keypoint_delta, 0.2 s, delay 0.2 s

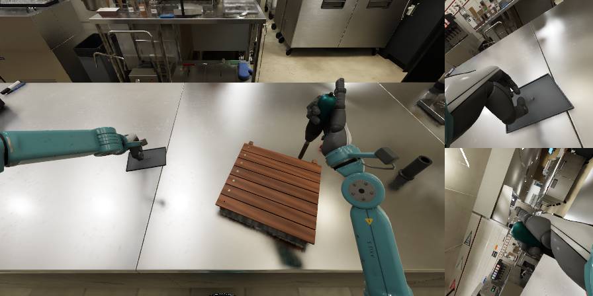R 179 239 364, -79 -40 46, 50 0 87, 0, tips 66 96 78, 20 29 79, 5 25 65. L -311 558 466, 16 99 6, 36 -1 -93, 2, tips 18 -34 107, 18 -59 108, 6 -43 74. Base. Head 0 48. Camera 589, 0 74 67, 100 0 0

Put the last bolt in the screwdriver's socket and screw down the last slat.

R500499500499501500499501500t498500502i501500490m500504495 L501503500501500500501500500t499500500i500500500m499500500 B500500500
